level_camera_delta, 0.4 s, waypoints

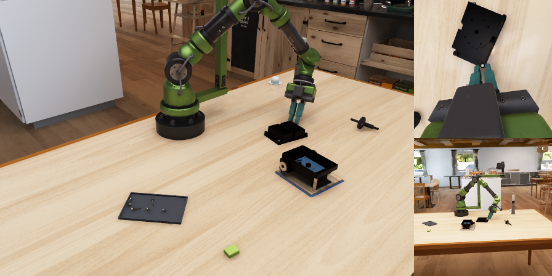R 303 529 1101, -22 89 -41, -87 0 48, 12. Camera 553, 0 48 88, 100 0 0

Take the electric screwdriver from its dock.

R512438541518465507500
